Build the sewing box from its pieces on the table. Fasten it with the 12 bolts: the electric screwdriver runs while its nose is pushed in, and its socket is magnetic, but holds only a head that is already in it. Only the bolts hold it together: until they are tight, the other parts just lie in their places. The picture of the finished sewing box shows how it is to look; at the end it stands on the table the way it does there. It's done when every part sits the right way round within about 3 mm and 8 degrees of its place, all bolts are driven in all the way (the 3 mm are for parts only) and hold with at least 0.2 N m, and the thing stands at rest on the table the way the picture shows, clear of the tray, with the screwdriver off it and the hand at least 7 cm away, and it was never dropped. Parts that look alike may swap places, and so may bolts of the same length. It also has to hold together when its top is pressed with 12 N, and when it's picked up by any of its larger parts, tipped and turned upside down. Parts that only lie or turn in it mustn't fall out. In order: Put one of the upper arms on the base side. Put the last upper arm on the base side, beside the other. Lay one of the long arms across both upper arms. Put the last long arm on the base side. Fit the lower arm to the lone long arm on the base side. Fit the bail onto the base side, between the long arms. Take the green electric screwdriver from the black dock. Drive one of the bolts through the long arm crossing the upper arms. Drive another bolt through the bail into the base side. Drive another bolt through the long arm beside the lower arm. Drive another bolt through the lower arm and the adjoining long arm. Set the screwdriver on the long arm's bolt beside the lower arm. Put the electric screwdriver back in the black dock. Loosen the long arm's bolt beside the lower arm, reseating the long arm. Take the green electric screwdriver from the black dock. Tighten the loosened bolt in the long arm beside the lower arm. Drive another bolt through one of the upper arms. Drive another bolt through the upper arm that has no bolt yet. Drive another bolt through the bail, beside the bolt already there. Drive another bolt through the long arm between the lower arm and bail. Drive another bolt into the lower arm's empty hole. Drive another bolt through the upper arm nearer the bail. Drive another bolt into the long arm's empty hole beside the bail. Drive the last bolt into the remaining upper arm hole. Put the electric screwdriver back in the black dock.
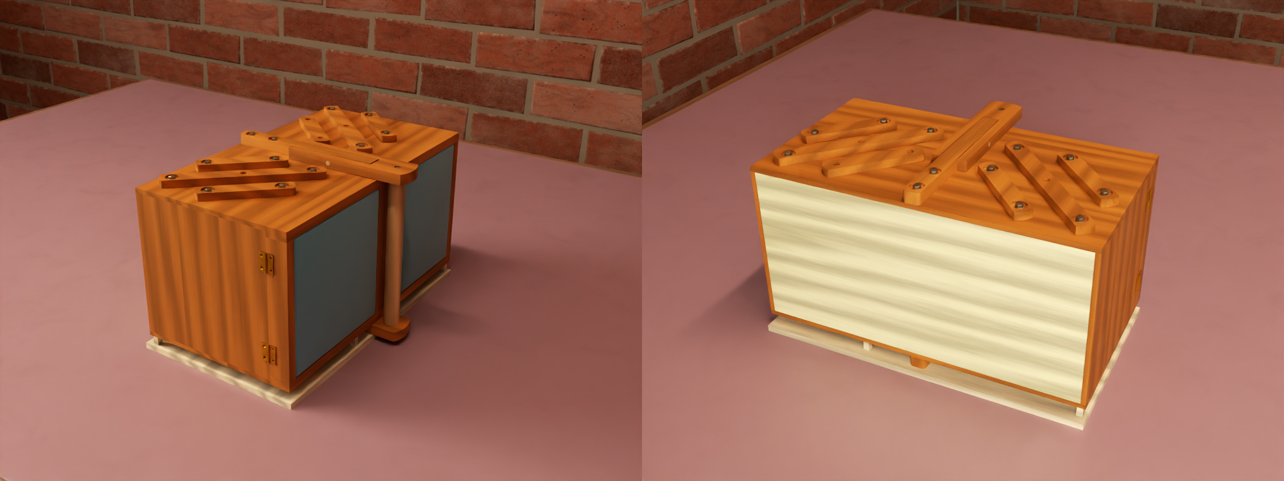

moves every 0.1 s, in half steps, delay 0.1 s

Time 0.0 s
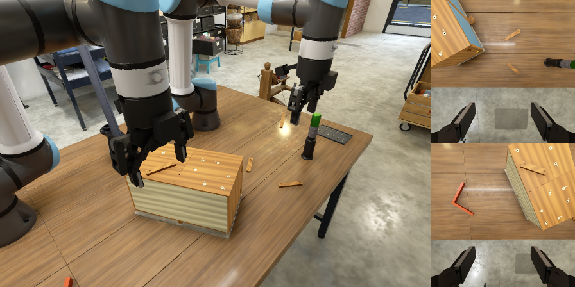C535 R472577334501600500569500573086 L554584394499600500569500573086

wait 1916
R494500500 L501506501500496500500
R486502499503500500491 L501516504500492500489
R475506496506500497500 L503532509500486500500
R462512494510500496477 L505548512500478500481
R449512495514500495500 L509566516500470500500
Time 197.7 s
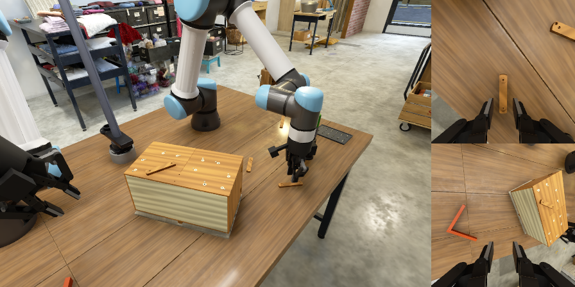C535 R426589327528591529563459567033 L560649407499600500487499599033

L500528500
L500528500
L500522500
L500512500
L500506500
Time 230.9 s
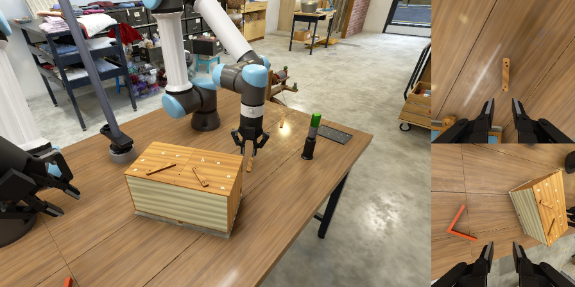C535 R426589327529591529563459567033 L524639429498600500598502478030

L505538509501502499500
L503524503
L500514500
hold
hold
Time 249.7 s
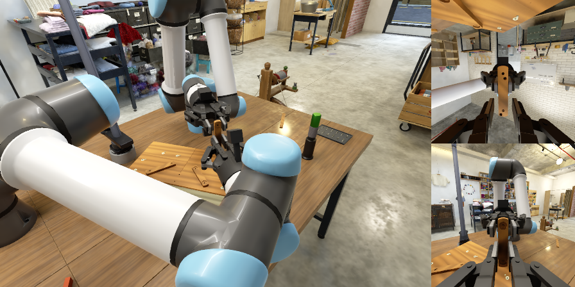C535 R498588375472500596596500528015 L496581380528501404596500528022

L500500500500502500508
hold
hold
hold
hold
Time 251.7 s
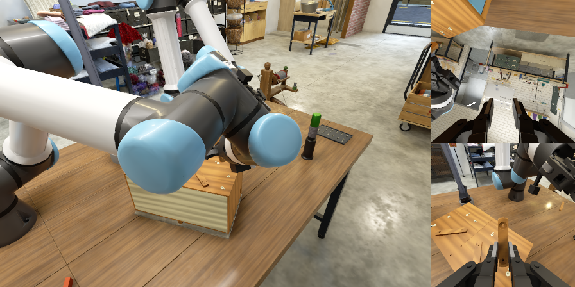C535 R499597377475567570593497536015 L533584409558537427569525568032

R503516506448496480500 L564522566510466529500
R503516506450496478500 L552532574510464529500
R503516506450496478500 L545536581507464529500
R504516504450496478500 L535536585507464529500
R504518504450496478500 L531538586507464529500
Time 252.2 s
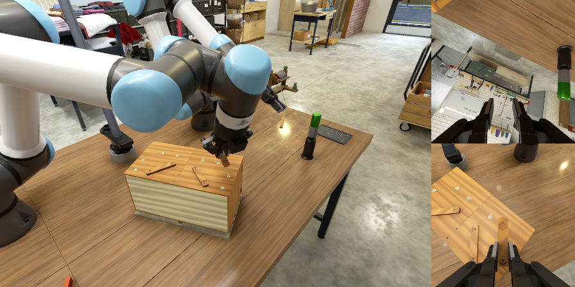C535 R500601379487592537591497541015 L547592427564556447540534585032

R503520503455496481500 L531540586506464527500
R501522501462498486500 L531542586505464528500
R501524501471498489500 L529542585505464528500
R501526501479498492500 L529540585503464527500
R500528500 L529538585503464527500
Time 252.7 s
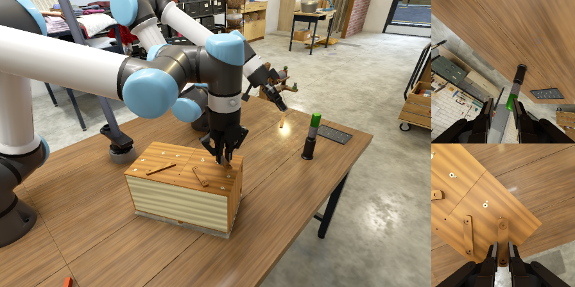C535 R501607379500600502590500544015 L556605452560576473496537593032

R500524500496500498500 L526538585502462528500
R500516500499500499500 L526540585500462527500
R500508500 L528542586499464525500
L526544587500464527500
L525544586500462527500
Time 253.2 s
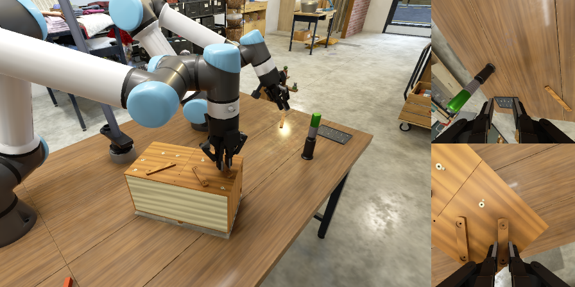C535 R501611379501600500590499544015 L563615473546588489460532586032

R500500500 L524542584499462525500
L524542584499462525500
L525542583499462525500
L528540583498462524500
L528540586498462524500
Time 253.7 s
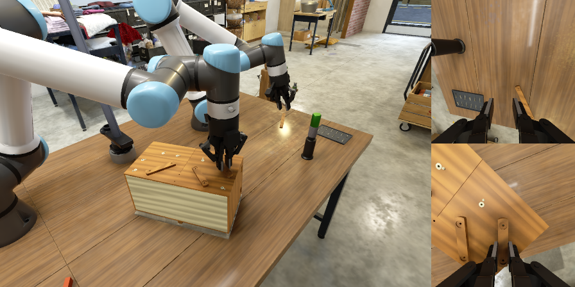C535 R501611379501600500590499544015 L570628499523597500423518561032

L527538582496464523500
L525540577496466523500
L523542569496470520500
L518544554498476515500
L511544539500482511500
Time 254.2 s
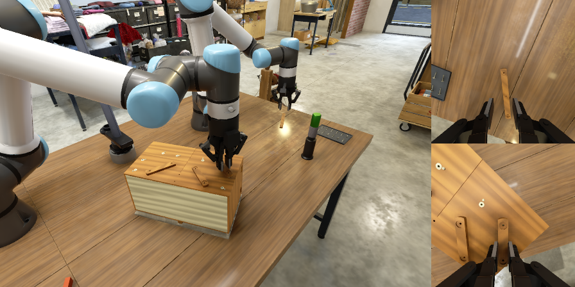C535 R501611379501600500590499544015 L576638517504600500407504537032

L506540524500490506500
L504530510501496501500
L501520501
L501512499
hold
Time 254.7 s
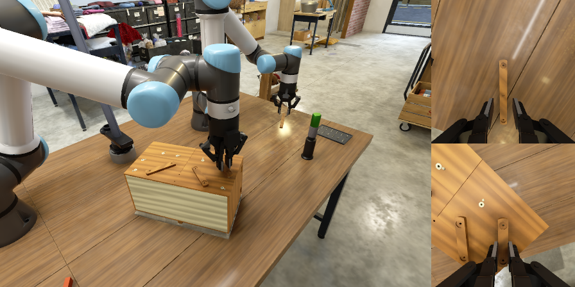C535 R501611379501600500590499544015 L578646521499600500405500530032

L500502500
L500500500
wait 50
R500502500
R500504500
R501506499
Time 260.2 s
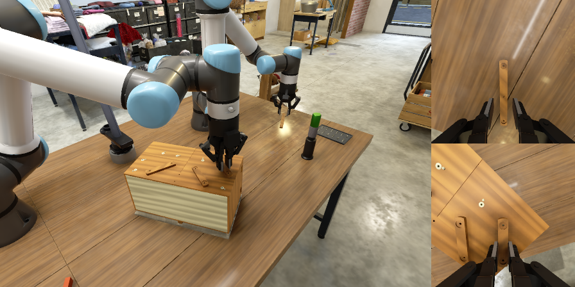C535 R501611379501600500590499544015 L578647521500600500405500531032

R501506499
R500506497
R500506497
hold
R500504500
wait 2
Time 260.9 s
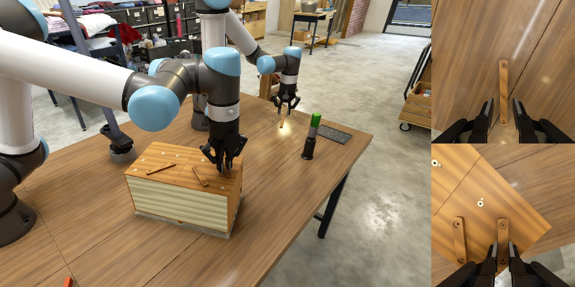C535 R501613379501600500590499544015 L578647521500600500405500531032

R501504499499500499500
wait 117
R501504499500500500514
R500502500500500500509
R500500500
hold
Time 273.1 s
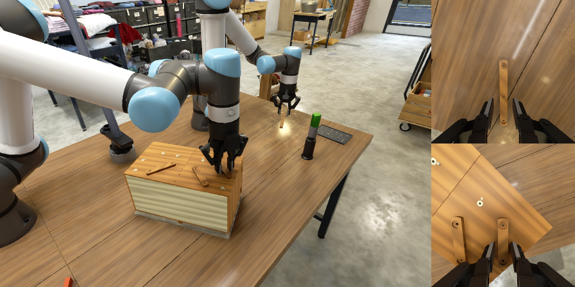C535 R501613379501600500590499544025 L578647521500600500405500531032

R499498501
hold
R500498500
R500498500
R500494500
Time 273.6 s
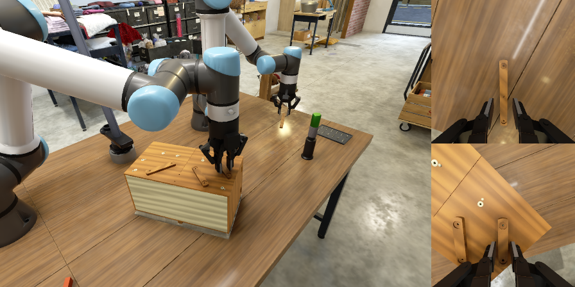C535 R501613379501600500590499544024 L578647521500600500405500531032

R500486500
R500476500
R493470495
R483466488503498500500
R470466479506496500500
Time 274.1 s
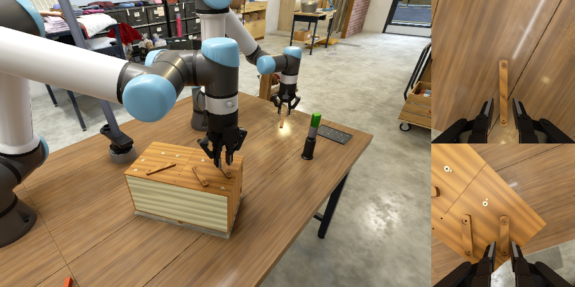C535 R500607378501600500590499544024 L578647521500600500405500531032

R457470471506494500500
R443476462508492500500
R435484454511490500500
R433488451511490498500
R431488452510490496505
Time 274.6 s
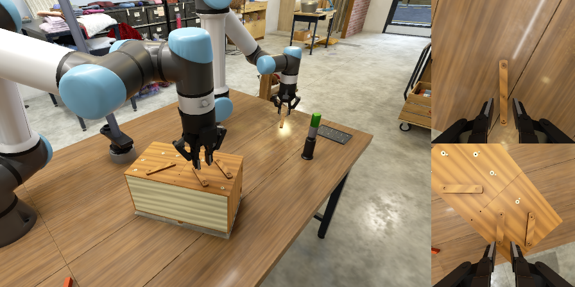C535 R486600368502600508586494551024 L578647521500600500405500531032

R428486452510490496500
R430486453510490496500
R432486454510492493500
R432484454510492493500
R433484451509490492500
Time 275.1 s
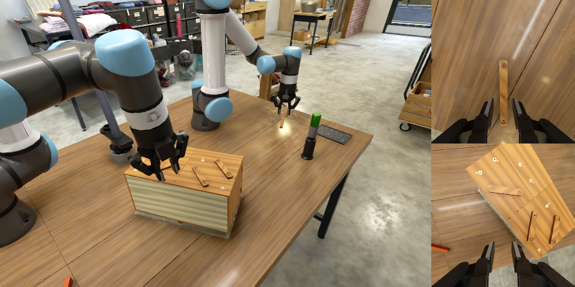C535 R466597355507598519581483557029 L578647521500600500405500531032

R431486449507490490500
R430488451506492489500
R430486453506492489500
R431486455506492489500
R434486452503492489500
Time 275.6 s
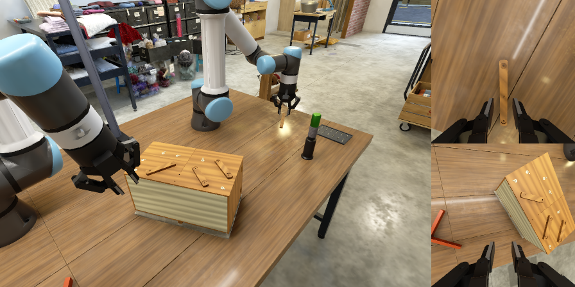C535 R447593342516595526573471562029 L578647521500600500405500531032

R434488452502494487500
R435490454502494487500
R444490460500494489500
R455490466500496492500
R470494476500496494500
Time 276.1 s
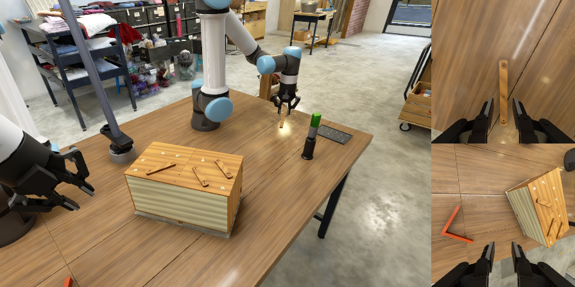C535 R430590330527592529565461565029 L578647521500600500405500531032

R481498485500498497500
hold
R499498499
hold
hold
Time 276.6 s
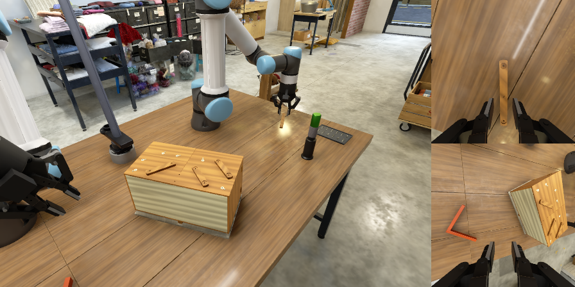C535 R426589327528591529563459566029 L578647521500600500405500531032

hold
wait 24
L500506500
L501514501
L500524503
L501530504
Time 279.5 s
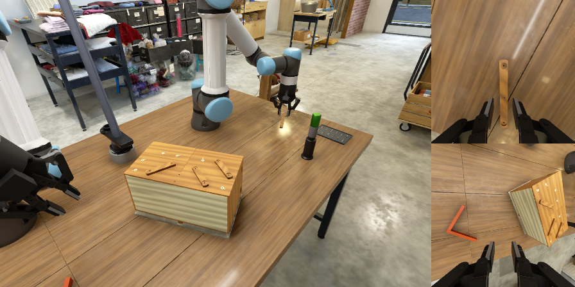C535 R426589327528591529563459566029 L578649522500600500405500531032

L500530503
L501526501
L501516501
L500510500
hold
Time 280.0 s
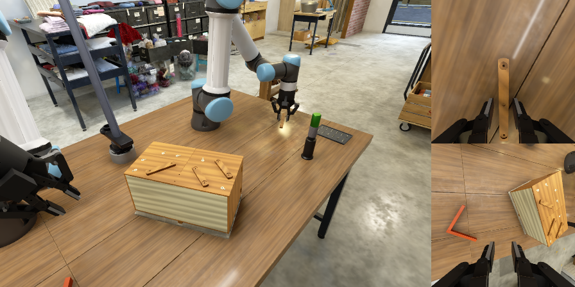C535 R426589327528591529563459566029 L578655522500600500405500531032

hold
L499500499500500500468
hold
L500500500
hold
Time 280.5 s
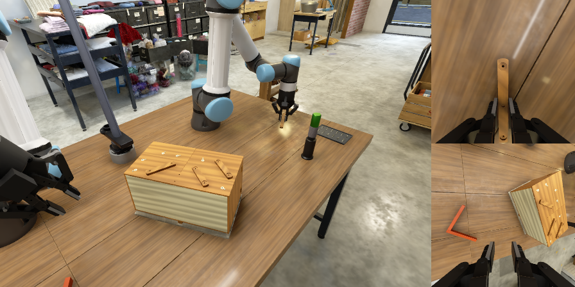C535 R426589327528591529563459566029 L578655522500600500405500531015

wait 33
L500496500
L500488500
L500476500
L499466496496500498500
L492456486490500498500
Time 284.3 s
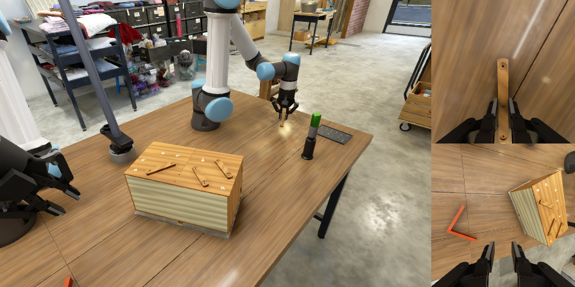C535 R426589327528591529563459566029 L578653522500600500405500531015

L487448474485502498500
L480442464475504496500
L472442452465504494500
L466446439456504491500
L463450431451506491500
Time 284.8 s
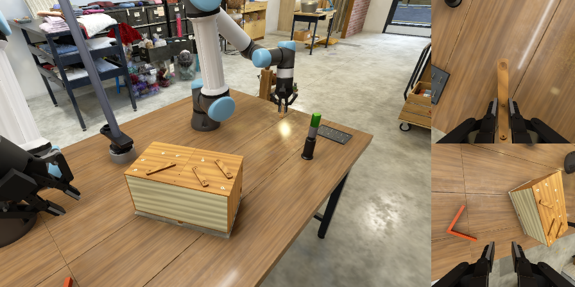C535 R426589327528591529563459566029 L572637512505597477406512531015

L462450426448508491500
L463450428448508491500
L462450429448506491500
L462448429448506491500
L463448428447508489500
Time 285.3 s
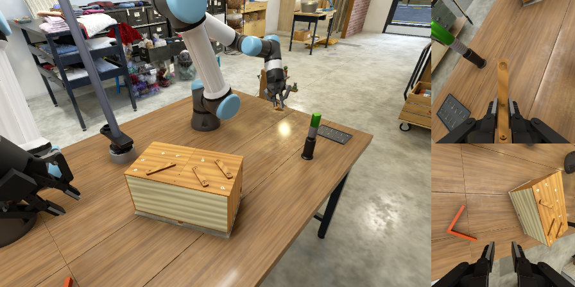C535 R426589327528591529563459566029 L563625494511579440409533527015

L465446429447508489500
L463444428447508489500
L462444429448508491500
L460444431447508489500
L459444432447508489500
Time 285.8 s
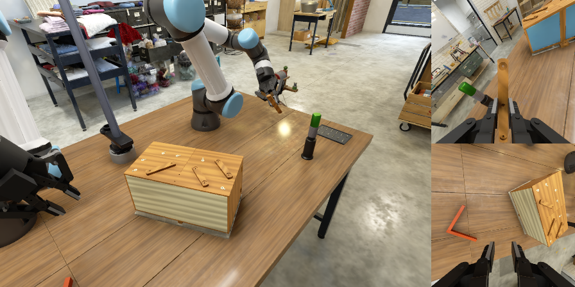C535 R426589327528591529563459566029 L552610475514543411415551511015

L459446432448508491500
L463452436452508490500
L468460448459508491500
L475468461468506495500
L485480475477504496500
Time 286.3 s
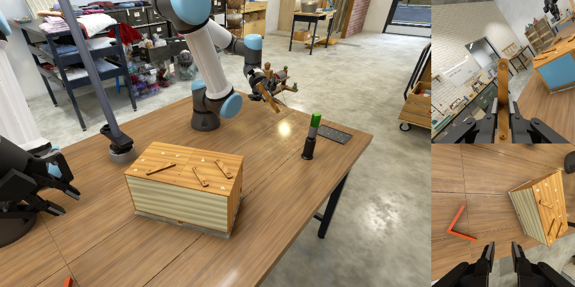C535 R426589327528591529563459566029 L541595457509498400421560491015

L491488487486502497500
hold
hold
hold
hold
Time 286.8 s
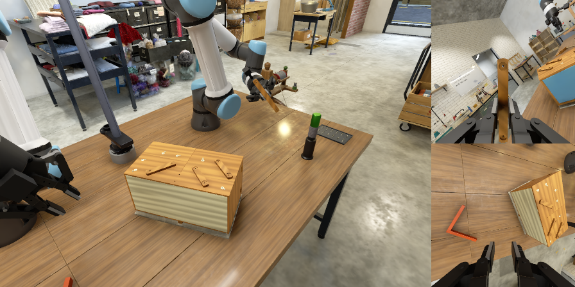C535 R426589327528591529563459566029 L540593454508489401422561487015

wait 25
L499500496500502497500
L496500493500506492500
L491500487503512483500
L487500482507518475500
L483500475507526466500
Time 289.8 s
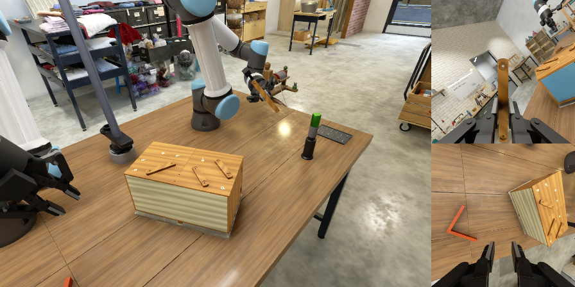C535 R426589327528591529563459566029 L539593452503490401425566491015

L480502470507530461500
L477502467504532458500
L476502468502532455500
L477502469502534455500
L479500468500534456500
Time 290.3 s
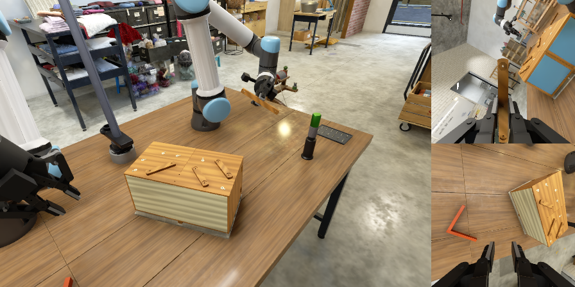C535 R426589327528591529563459566029 L533594444472500404456589512015

L479500468497536456500
L478502471496536457500
L478502471495534459500
L478502471493534460500
L480502470492536461500
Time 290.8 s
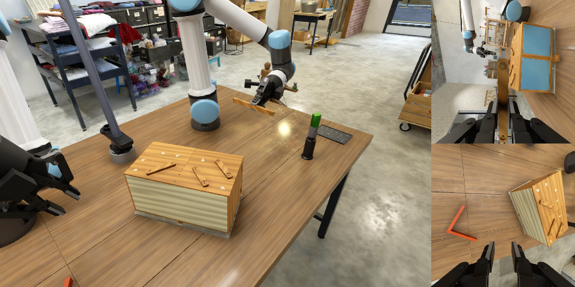C535 R426589327528591529563459566029 L527594435444515418501599517015

L480500470490538463500
L480500470487538463500
L480502470487538463500
L481502471486540464500
L483502470484540465500
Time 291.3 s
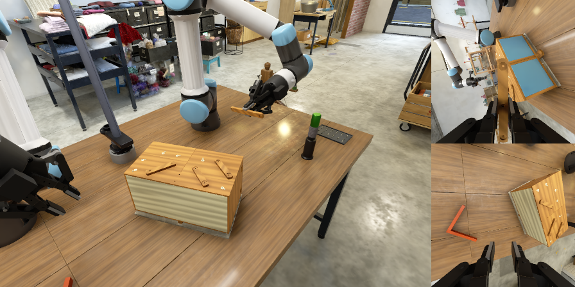C535 R426589327528591529563459566029 L521595427426531440540592499015

L481500468484540468500
L480500470484542468500
L480500470483542470500
L480502467481542471500
L480502467481542471500
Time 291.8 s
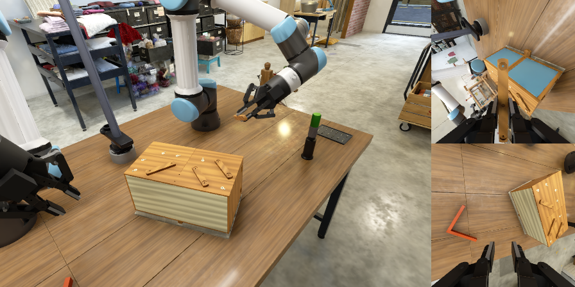C535 R426589327528591529563459566029 L515595418420549466559573465015

L481502468480544472500
L484504471480544472500
L483504470480546472500
L483502470480544475500
L483502470481544477500
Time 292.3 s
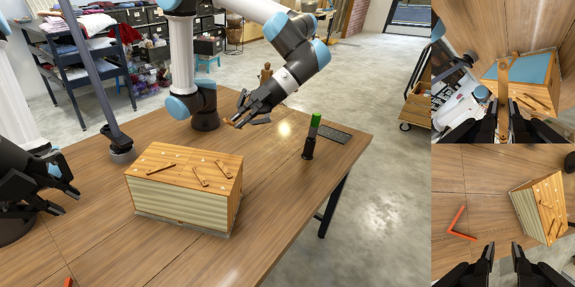C535 R426589327528591529563459566029 L510596410425565489552547428015

L488500481489528485500
L495498494496510496500
L500500500
hold
hold
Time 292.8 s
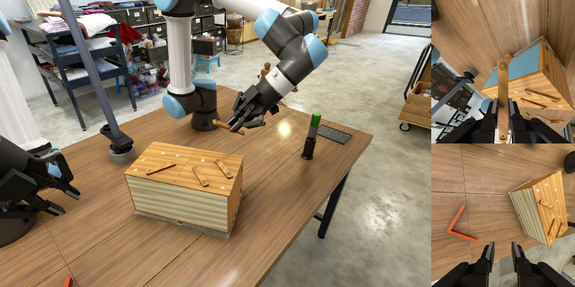C535 R426589327528591529563459566029 L508596406431573498539534415015

R500500500
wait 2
L496500493495512494500
L487502480486530485500
L481502471484544480500
L483500470482548478500
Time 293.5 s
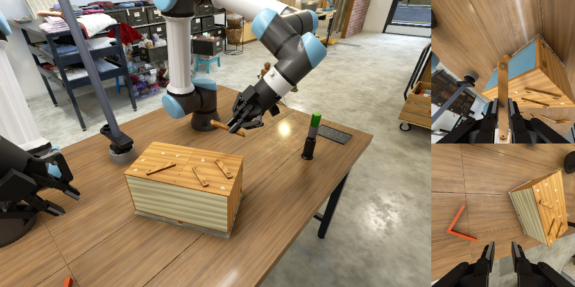C535 R426589327528591529563459566029 L506596403436577503527526408015

L483500470481548479500
L484500468480548481500
L483502467480548481500
L483502467481548479500
L484502468481548479500
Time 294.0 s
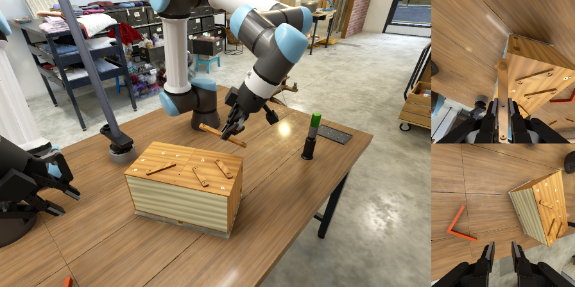C535 R426589327528591529563459566029 L501597394457589513484507401015

L484504468481548482500
L484510468481550482500
L483514470482550481500
L483516470482550481500
L483516467482550481500
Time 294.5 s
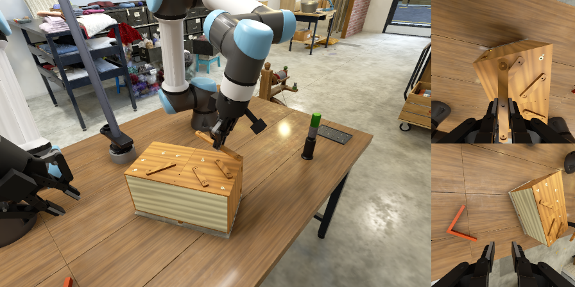C535 R426589327528591529563459566029 L497599386477597513445498417015

L484518468482548481500
L485522473482544484500
L488526478486536488500
L492528483490528490500
L495530488493518493500
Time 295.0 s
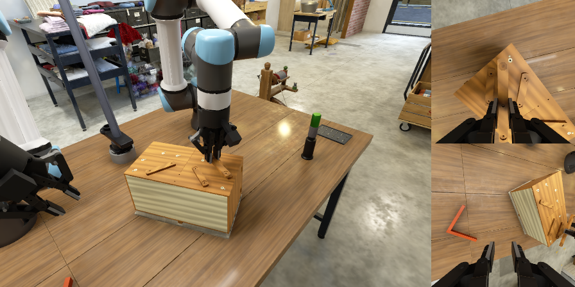C535 R426589327528591529563459566029 L493605378497600503413499451015

L499528496496508496500
L501522499
L500514500
L500508500
hold
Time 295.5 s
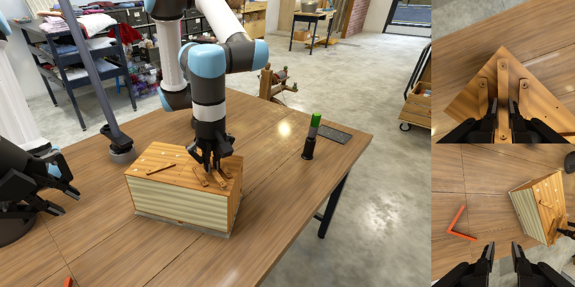C535 R426589327528591529563459566029 L493611376500600501410500456015

hold
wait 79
L500502500500502500500
L500506500
L500508500
L499506501
